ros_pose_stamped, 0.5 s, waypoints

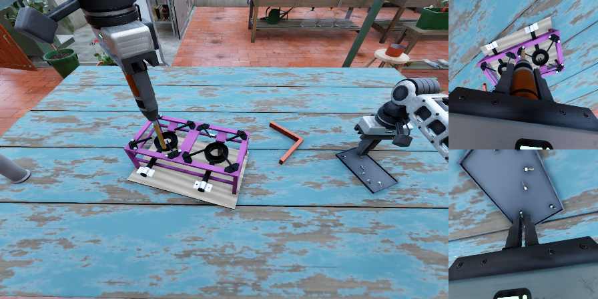R 485 -438 23, 0 -1 -100, 3 100 -1, 7. L 403 144 273, 0 0 -100, 77 64 0, 34. Base. Head 0 50. Camera 117 0 467, 64 0 -77, 0 -100 0
right_pose: {position: {x: 0.4854, y: -0.4380, z: 0.0232}, orientation: {x: -0.013, y: -1.000, z: 0.004, w: 0.002}}
right_gripper: {position: 0.0069}
left_pose: {position: {x: 0.4030, y: 0.1441, z: 0.2732}, orientation: {x: 0.426, y: 0.905, z: -0.001, w: 0.002}}
left_gripper: {position: 0.0342}
base: {forward: 0.0000, left: 0.0000, turn_left: 0.000}
head: {pan: -0.001, tilt: 0.871}

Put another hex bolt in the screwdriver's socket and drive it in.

right_pose: {position: {x: 0.4846, y: -0.4382, z: 0.0139}, orientation: {x: -0.013, y: -1.000, z: 0.004, w: 0.002}}
right_gripper: {position: 0.0085}
left_pose: {position: {x: 0.4024, y: 0.1437, z: 0.2742}, orientation: {x: 0.423, y: 0.906, z: -0.004, w: 0.001}}
left_gripper: {position: 0.0243}
base: {forward: -0.0001, left: 0.0000, turn_left: 0.000}
